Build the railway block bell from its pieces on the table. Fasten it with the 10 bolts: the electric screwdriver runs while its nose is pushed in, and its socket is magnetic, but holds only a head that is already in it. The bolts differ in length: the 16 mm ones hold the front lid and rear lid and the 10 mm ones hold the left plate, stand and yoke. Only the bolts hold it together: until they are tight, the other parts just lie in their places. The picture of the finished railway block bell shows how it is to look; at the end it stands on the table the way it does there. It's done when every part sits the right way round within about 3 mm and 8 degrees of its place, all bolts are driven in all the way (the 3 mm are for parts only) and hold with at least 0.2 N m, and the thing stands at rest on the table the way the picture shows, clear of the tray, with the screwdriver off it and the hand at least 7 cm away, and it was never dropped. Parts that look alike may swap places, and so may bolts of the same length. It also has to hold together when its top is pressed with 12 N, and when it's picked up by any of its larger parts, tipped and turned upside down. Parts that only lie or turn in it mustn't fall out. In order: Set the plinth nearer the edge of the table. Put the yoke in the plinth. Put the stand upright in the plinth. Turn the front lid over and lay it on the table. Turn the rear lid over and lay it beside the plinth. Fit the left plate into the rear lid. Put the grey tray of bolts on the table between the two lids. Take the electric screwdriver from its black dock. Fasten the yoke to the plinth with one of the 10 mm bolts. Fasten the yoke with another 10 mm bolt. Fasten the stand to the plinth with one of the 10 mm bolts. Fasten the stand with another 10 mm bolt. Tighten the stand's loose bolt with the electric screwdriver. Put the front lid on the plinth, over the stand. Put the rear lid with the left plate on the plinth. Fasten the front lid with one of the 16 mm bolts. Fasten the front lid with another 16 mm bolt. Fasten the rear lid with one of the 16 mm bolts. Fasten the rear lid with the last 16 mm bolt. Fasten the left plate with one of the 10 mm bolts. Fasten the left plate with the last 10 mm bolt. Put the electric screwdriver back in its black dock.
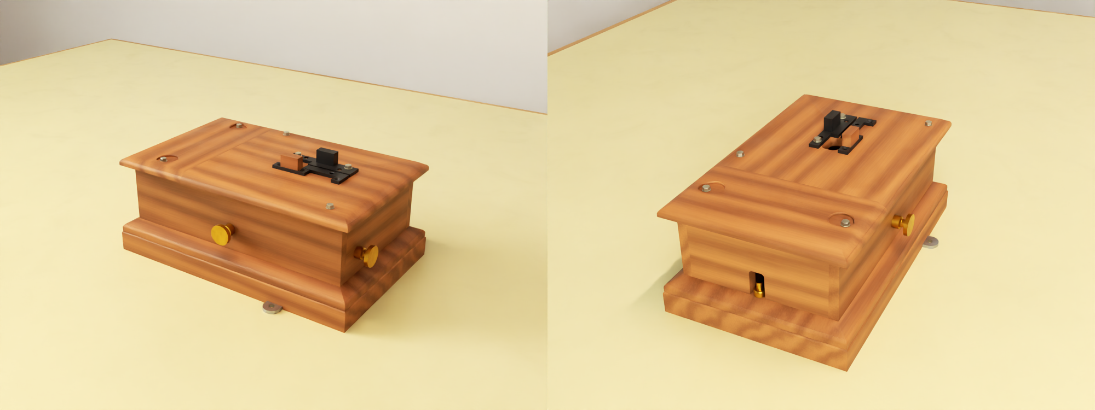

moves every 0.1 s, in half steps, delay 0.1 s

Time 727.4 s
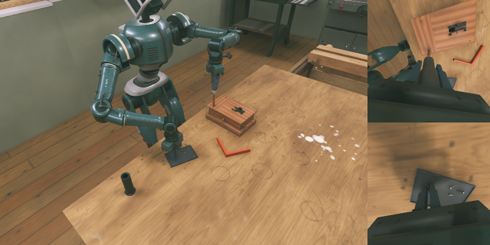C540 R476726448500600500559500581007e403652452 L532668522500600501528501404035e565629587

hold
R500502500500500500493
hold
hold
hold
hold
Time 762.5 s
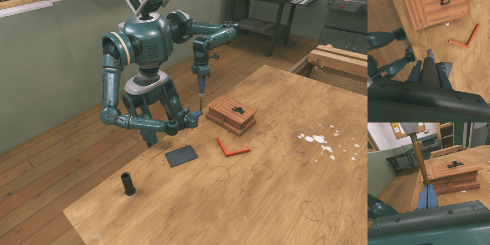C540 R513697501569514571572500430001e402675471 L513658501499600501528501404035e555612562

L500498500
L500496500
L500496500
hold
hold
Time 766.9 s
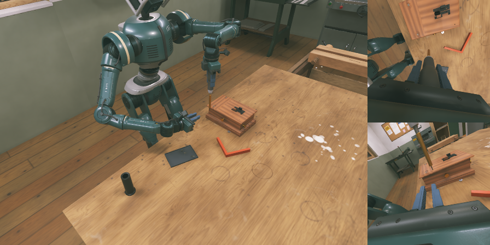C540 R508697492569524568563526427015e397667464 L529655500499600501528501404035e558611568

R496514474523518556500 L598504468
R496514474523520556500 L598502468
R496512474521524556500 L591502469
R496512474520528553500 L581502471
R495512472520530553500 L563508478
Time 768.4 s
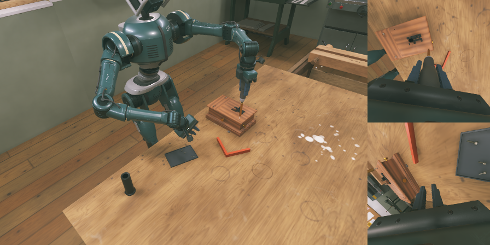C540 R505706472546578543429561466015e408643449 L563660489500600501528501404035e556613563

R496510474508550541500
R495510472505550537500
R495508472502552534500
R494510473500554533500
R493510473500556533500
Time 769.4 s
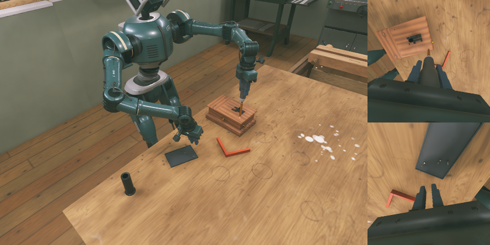C540 R503712457518597516416506554015e421635447 L563660489500600501528501404035e556613563

R493508473490558522500
R493508473491554520500
R495508476490550517500e529492504
R497520483492536512500
R498530490496522509500
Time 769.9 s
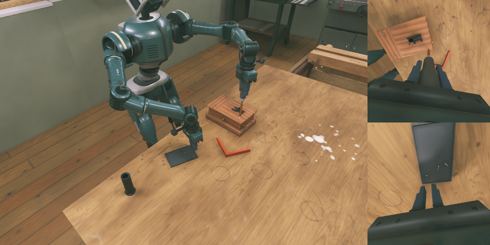C540 R501714450504600502453500588015e428633448 L563660489500600501528501404035e556613563

R497532497498512505500
R498524499499504502500
hold
hold
hold
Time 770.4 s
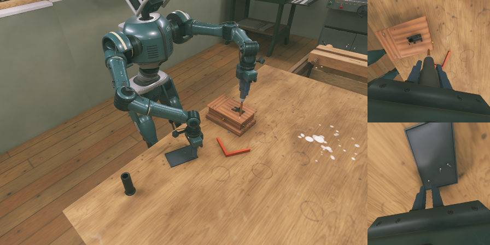C540 R501720448499600499463500593015e432636450 L563660489500600501528501404035e556613563

R500500500
hold
hold
hold
hold
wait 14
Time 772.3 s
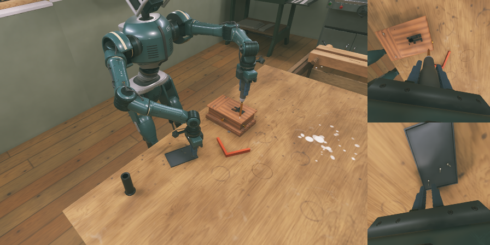C540 R501720448499600500462500593015e431636450 L563660489500600501528501404035e556613563

hold
hold
hold
hold
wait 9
L499502502
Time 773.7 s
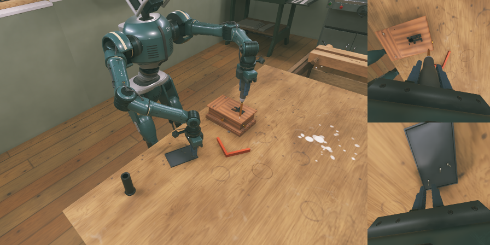C540 R501720448499600500462500593015e431636450 L563660489500600501528501404035e556613563

L499508502
L499512502
L499510502
L499506502
L500504500
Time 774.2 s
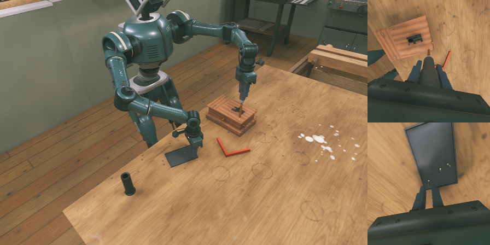C540 R501720448499600500462500593015e431636450 L563663489500600501528501404035e556614563

hold
hold
hold
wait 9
L500504500
L500512500
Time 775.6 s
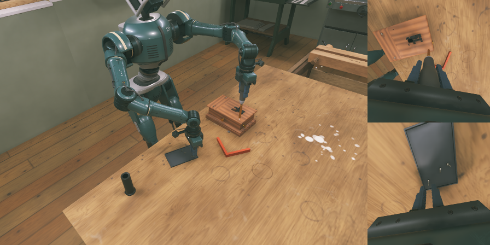C540 R501720448499600500462500593015e431636450 L563663489500600501528501404035e556614563

L500520500
L500522500
L500524500
L500522500
hold
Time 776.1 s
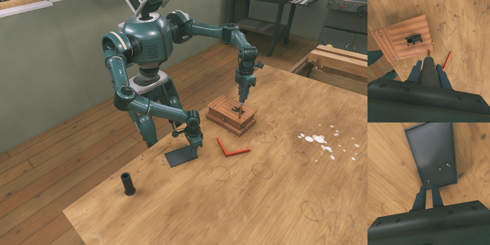C540 R501720448500600499462500593015e431636450 L563666489500600501528501404035e556616563

hold
L502518501
L502516501
L502514501
hold
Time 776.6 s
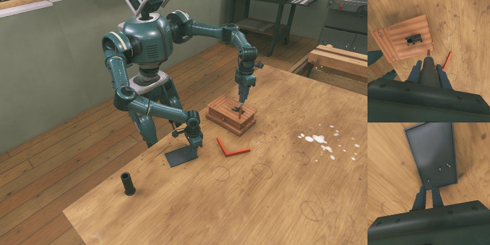C540 R501720448500600499462500593015e431636450 L563666489500600501528501404035e556616563

hold
hold
hold
hold
hold
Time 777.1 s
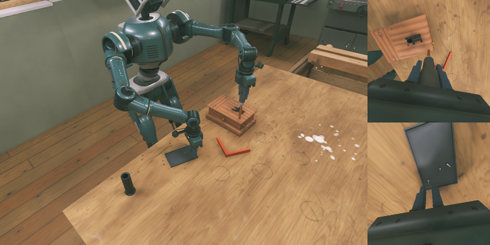C540 R501720448500600499462500593015e431636450 L563666489500600501528501404035e556616563

L500514500
hold
hold
hold
hold
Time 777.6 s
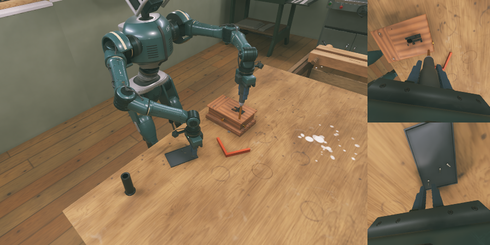C540 R501720448500600499462500593015e431636450 L563666489500600501528501404035e556616563

hold
L502514501
hold
hold
hold
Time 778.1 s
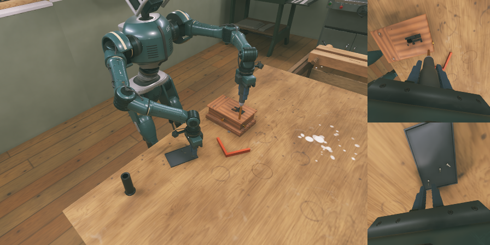C540 R501720448500600499462500593015e431636450 L563667489500600501528501404035e556616563

hold
L500514500
hold
hold
hold
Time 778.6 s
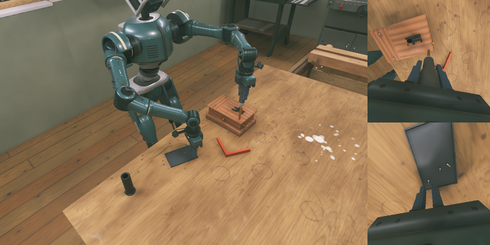C540 R501720448500600499462500593015e431636450 L563667489500600501528501404035e556616563

hold
hold
L502514501
hold
hold
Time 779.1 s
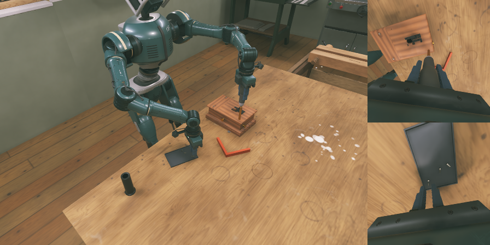C540 R501720448500600499462500593015e431636450 L563667489500600501528501404035e556616563

hold
L500514500
hold
hold
hold
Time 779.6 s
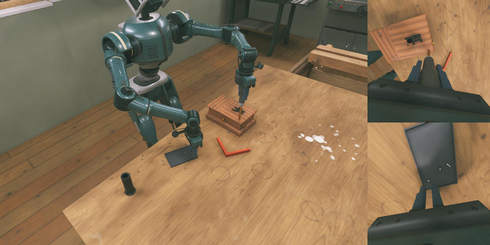C540 R501720448500600499462500593015e431636450 L563667489500600501528501404035e556616563

hold
hold
hold
L502514501
hold
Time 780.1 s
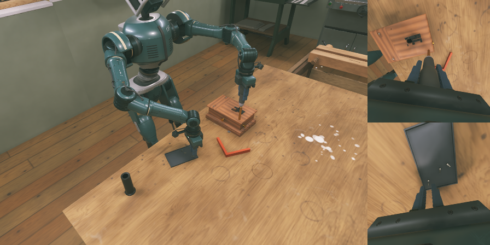C540 R501720448500600499462500593015e431636450 L563667489500600501528501404035e556616563

hold
hold
hold
hold
hold
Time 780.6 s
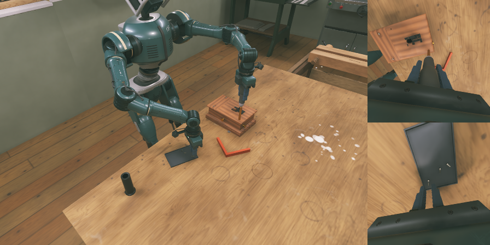C540 R501720448500600499462500593015e431636450 L563668489500600501528501404035e556617563

hold
hold
hold
hold
hold
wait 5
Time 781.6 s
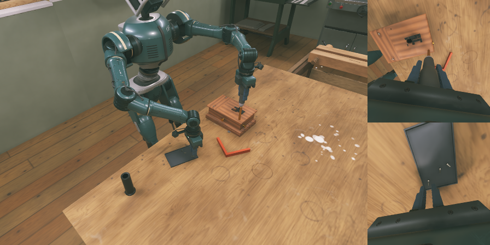C540 R501720448500600499462500593015e431636450 L563668489500600500528501404035e556617564

hold
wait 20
R502500501500502500500
R503496499500508500500
R503490499500514500500
R504480500502524501500
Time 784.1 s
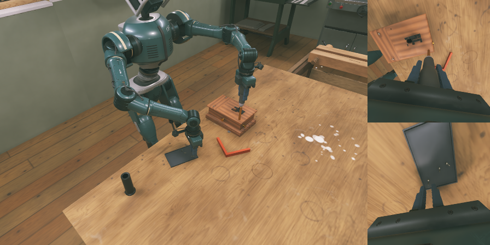C540 R501719448500600499466500594015e431636450 L563668489500600500528501404035e556617564

R505478502502530501500e484536506
R512492503501526498500e478586525
R499516497500522500500e477610540
R494526493499514502500e489576534
R494526495499506502500
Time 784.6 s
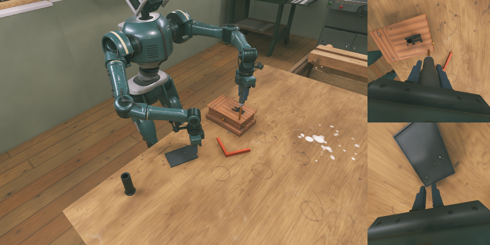C540 R502718448500600501487499599015e428649454 L563668489500600500528501404035e556616564

hold
hold
hold
hold
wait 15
R500502500500500500503
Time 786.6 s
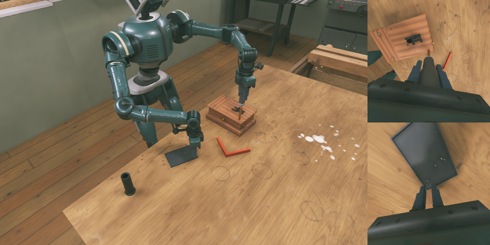C540 R501720448500600500488500599015e428653456 L563668489500600500528501404035e556616564

R494508499
R485514500500500500495
R478520499
R477524496
R484524497
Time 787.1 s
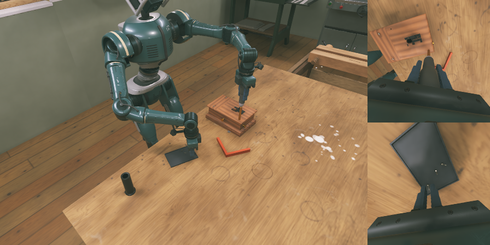C540 R497724448500600500488500599011e424654456 L563668489500600500528501404035e556616564

R492520499
hold
R502504501500502500489
hold
hold
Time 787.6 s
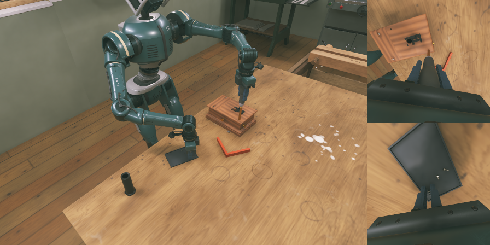C540 R496726448500600500489500599011e423655456 L563668489500600500528501404035e556616564

R501500498
hold
hold
hold
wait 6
R500494500502498501500
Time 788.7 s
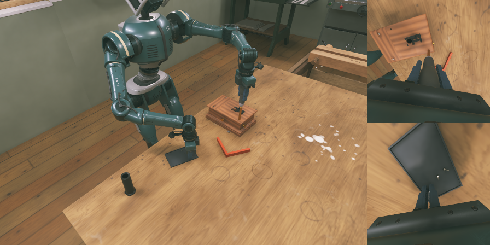C540 R496726448500600500489500599006e423655456 L563668489500600500528501404035e556616564

R500486500502496501500
R501486498500488500500
R500494500500478500500
R498500499500462500500
R498502499500448500500
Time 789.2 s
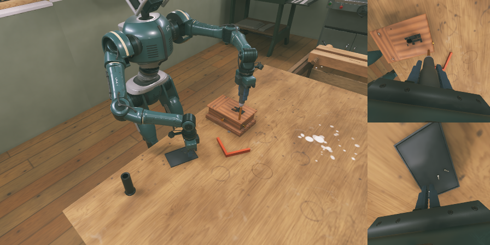C540 R496724448500600501477499597006e423654455 L563668489500600500528501404035e556616564

R496502498500442500500
R496500498500442500500
R496500498500446500500
R498500499500452500500
R500506500500464500500
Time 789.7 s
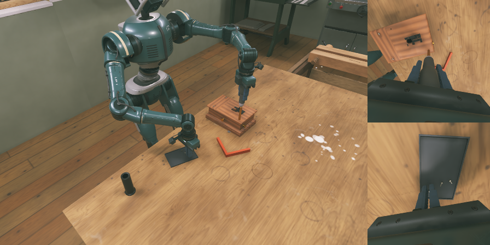C540 R495724448500600500433500574006e422652454 L563668489500600500528501404035e556616564

R500510500500476500500
R500512500500488500500
R500512500
R500510500
R500506500500500500514
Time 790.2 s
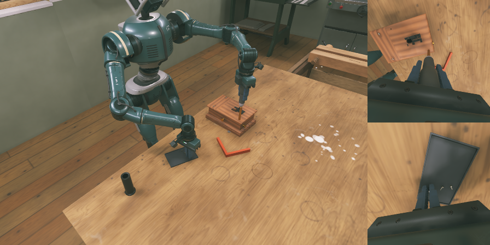C540 R495726448500600500422500563006e422652454 L563668489500600500528501404035e556616564

R500502500500500500506
hold
R501500498
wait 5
R502492501
R503484503500500500503
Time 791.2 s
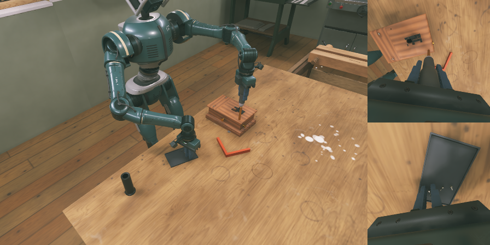C540 R495726448500600500422500563012e422652454 L563668489500600500528501404035e556616564

R508478510
R516478518
R518482519
R514488513
R508494506
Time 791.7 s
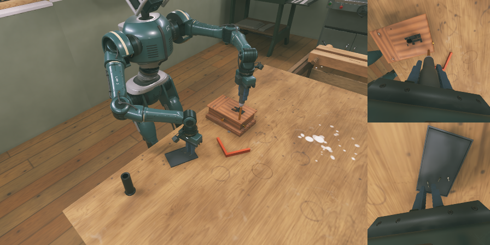C540 R498721451500600500422500563015e424651454 L563668489500600500528501404035e556616564

R504498502499500502504
R500502500
hold
R500502500502500501497
hold
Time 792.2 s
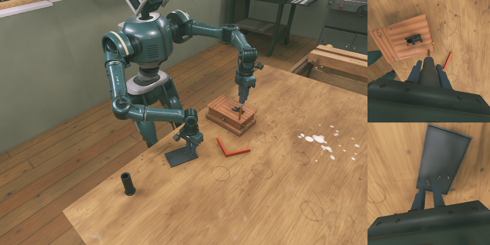C540 R498720452499600499422500563019e425651454 L563668489500600500528501404035e556616564

hold
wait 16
R501502498500500500496
R499510497500502500500
R499518497501504498496
R499524497501506498500
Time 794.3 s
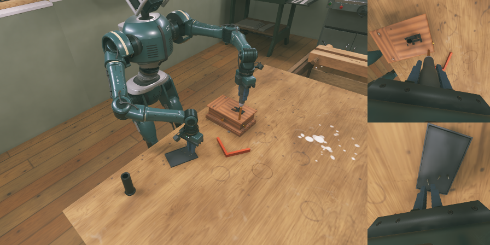C540 R498721452499600500422499563012e425651454 L563668489500600500528501404035e556616564

R502526496498506499500
R501522498
R500516500
hold
hold
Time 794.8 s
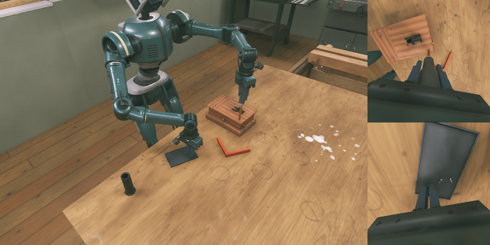C540 R498726451500600499425500566006e425654456 L563668489500600500528501404035e556616564

R500504500500500500494
hold
hold
hold
hold
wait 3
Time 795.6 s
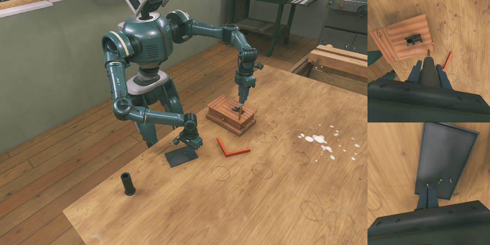C540 R498726452500600499425500566002e425654456 L563668489500600500528500404035e556616564

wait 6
R501502498
R501492498 L500510500
R501478498 L500504500
R504462502502494496500 L500498500
R505454509505484494500 L500494500
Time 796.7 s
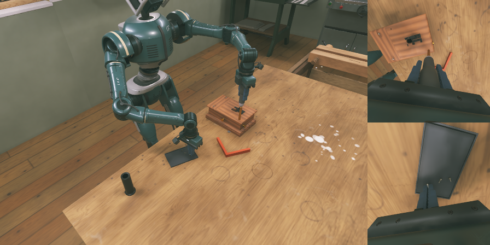C540 R498724451500600499425501566002e424653455 L563667489500600501528501404035e556616564

R508464517506470487500 L500490500
R511478525508456482500 L500482500
R510488531511448476500 L500470500
R511488534512442474500 L498462499
R510490535512442474500 L496462500
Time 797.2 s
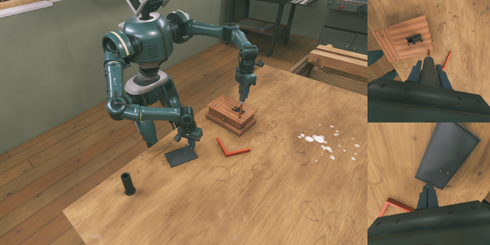C540 R500716457514599509407510535002e417650453 L563663489500600501528501404035e556613563

R511488538511442472500 L490462502
R510488535508442468500 L478470505
R513488534504442467500 L467478509
R511488534499446462500 L455484512
R513486534498448460500 L448488514
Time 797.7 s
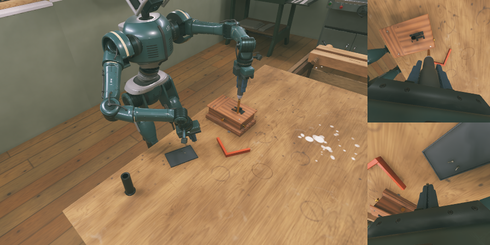C540 R503713466529592526406532490002e413652453 L559656490500600501528501404035e556611564

R510486535497448459500 L441490515
R510486535497448459500 L438492516
R511486534495448458500 L438492516
R511486534495450458500 L438490516
R511486534490454454500 L439488514
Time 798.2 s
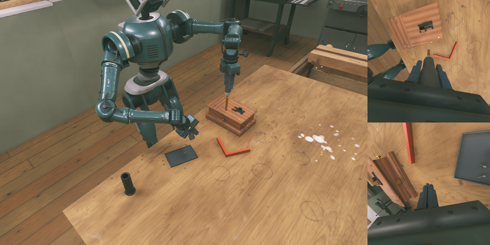C540 R506710475545579541438561451002e407655454 L544653494500600500528500404035e558610567

R511486534487458450500 L439490514
R511486534486462448500 L439490514
R511484534486462448500 L439490514
R509484533485462447500 L443490514
R508484532485464447500 L449492512
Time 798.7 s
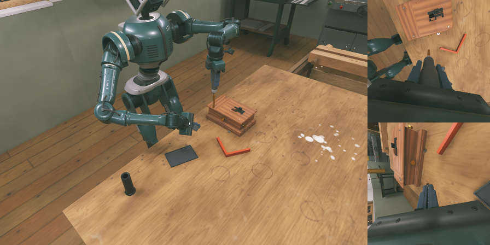C540 R509706484558561554492570429002e403660458 L527651497500600501528501404035e557609565

R509486533483468446500 L454492510
R509484533482472443500 L458492510
R509484533478476442500 L465496508
R509484533478478442500 L473502506
R509482533478480442500 L483508503
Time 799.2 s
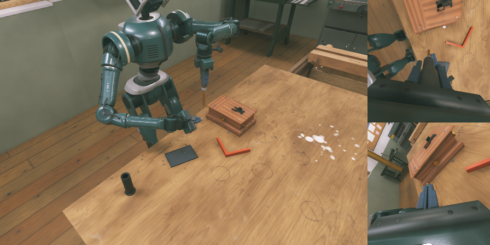C540 R511701492567539563543548424002e400669466 L516649500500600501528501404035e555608563

R508484530478482442500 L490514502
R507486527482484448500 L497512503
R505488524484486458500 L499508502
R503492517489490471500
R502496510493494481500
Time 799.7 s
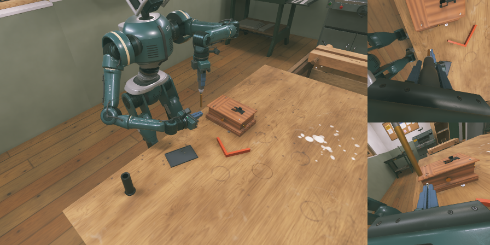C540 R513697500570517569569507428002e401678475 L513652501500600501528501404035e555609562

hold
R499500502499500497500
hold
hold
hold
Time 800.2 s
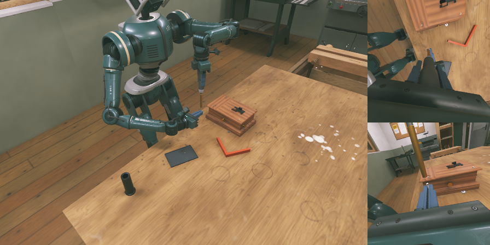C540 R513697501570513570571499430002e402679477 L513653501500600501528501404035e555610562

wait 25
L500504500
L499512497
L499518497
L499518497
R500498500 L500514500
L500510500
